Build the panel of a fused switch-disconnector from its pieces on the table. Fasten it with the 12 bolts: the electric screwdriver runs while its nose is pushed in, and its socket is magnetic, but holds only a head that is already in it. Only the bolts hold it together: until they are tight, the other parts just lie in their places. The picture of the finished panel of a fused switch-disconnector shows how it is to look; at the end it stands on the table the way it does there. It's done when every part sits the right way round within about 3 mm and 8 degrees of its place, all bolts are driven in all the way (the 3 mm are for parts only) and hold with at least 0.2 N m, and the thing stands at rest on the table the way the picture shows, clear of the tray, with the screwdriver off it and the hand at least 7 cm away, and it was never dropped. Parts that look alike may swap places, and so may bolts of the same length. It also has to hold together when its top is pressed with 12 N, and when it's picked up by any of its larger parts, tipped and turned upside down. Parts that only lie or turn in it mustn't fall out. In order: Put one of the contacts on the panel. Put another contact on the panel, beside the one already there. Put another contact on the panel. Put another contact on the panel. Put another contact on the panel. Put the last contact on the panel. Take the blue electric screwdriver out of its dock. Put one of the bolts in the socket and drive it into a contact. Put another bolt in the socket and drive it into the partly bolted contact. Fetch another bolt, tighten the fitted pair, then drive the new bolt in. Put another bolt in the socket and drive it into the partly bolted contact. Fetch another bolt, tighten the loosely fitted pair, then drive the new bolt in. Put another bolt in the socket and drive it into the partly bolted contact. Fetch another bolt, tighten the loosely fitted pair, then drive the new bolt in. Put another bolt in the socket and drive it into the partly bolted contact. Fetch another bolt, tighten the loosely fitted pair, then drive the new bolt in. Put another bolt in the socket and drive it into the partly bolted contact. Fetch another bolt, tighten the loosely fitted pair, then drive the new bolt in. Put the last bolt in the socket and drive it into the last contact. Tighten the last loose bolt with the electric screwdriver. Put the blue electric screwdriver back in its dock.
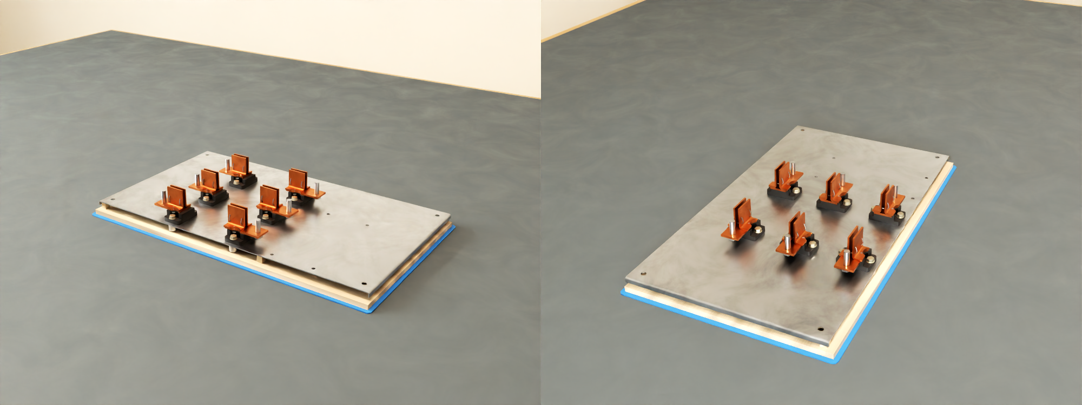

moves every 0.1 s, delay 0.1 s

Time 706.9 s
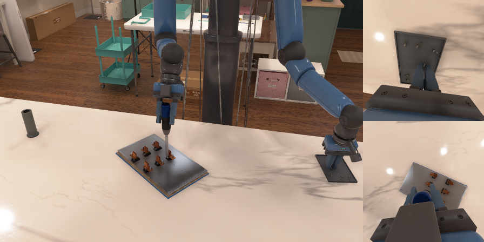C531 R492644481489586449403501524035e489607589 L639687477502598518400500510009e606602534

R500500500
R499500500
R498500500
hold
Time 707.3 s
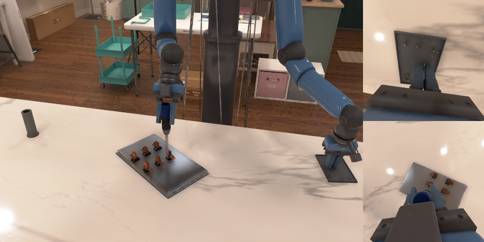C531 R492644481489586450403502523035e489607589 L639687477502598518400500510009e606602534

R500501499
R501502499
hold
R501502500
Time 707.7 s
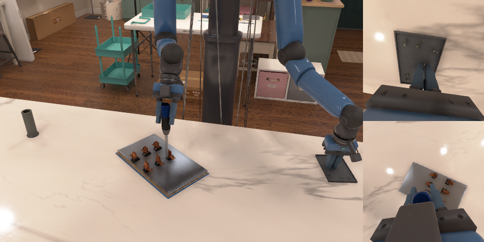C531 R492644481489586450403501524035e489607589 L639687477502598518400500510009e606602534

hold
R500502500
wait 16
L500501500500500500497
R500501500
R500499499
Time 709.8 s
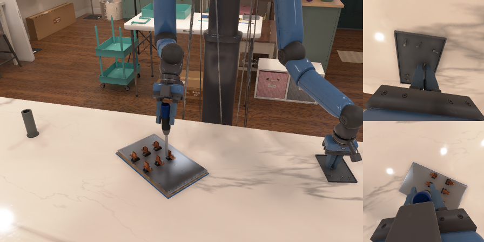C531 R492644481489586450403501524035e489607589 L639687477502598518400500510009e606602534

R500498499 L500501500500500500509
R500498499
hold
hold
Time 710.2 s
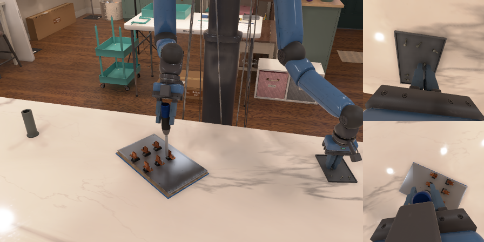C531 R492644481489586450403502524035e490607588 L639687477502598518400500510007e606603535

R501499501 L501501501500500500497
L500501501501500500497
R500499500
R500499500 L500500500499500500500
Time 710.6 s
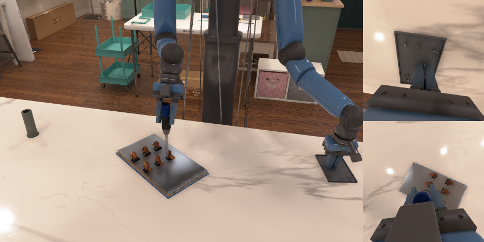C531 R492644481489586450403502524035e489607589 L639687477502598519400500510003e606602534

L501500500499500500500
hold
hold
L500500500500500500496
hold
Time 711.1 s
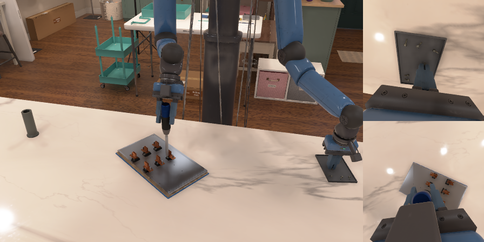C531 R492644481489586450403501524035e489607589 L640687477502598518400500510002e606603535

hold
L500500500500500500509
hold
R499500500
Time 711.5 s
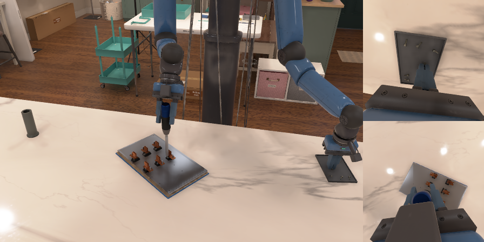C531 R492644481489586450403502524035e489607589 L640687477502598518400500510002e606603535

R499500499
hold
R501500501
R502500502
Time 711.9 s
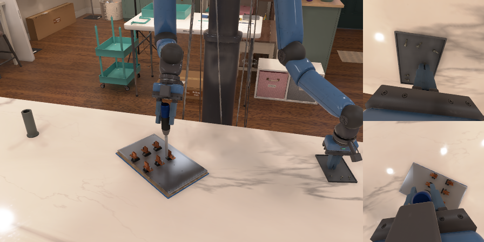C531 R492644480489586450403501524035e490607588 L640687477502598518400500510003e606602535

hold
hold
R499500500
R498499500
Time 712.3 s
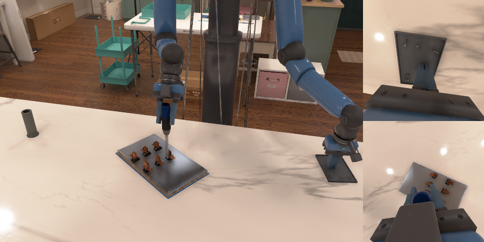C531 R492644481489586450403501524035e489607589 L640687477502598518400500510003e606603535

hold
R501498500
R502499499
R502500499
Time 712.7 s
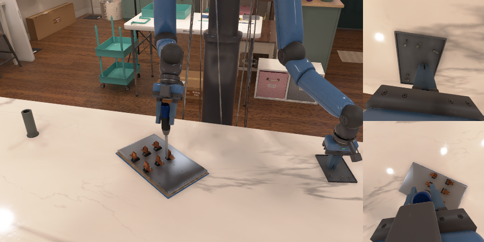C531 R492644481489586450403502524035e489607589 L640687477502598518400500510003e606603535

R502500500
R500499501
R499500502
hold
